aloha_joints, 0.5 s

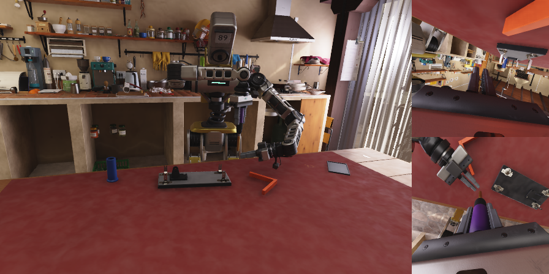R joints 101 1 -90 87 -79 90 44, 383 77 1014, 0 0 -100, 67 -74 0, 30. L joints 37 41 -54 78 128 -79 82, 390 105 851, -33 -89 -31, 94 -34 0, 8. Torso joints 408. Base. Camera 1499 -140 1274, -96 6 -29, 5 100 3
[0.647, 0.720, -0.937, 1.362, 2.228, -1.384, 1.426, 0.07, 1.762, 0.022, -1.579, 1.519, -1.380, 1.578, 0.765, 0.27, 0.408, 0.000, 0.000, 0.000]

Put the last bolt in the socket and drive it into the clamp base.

[0.659, 0.728, -0.925, 1.315, 2.239, -1.432, 1.400, 0.08, 1.729, 0.298, -1.565, 1.641, -1.416, 1.616, 0.170, 0.00, 0.408, 0.000, 0.000, 0.000]
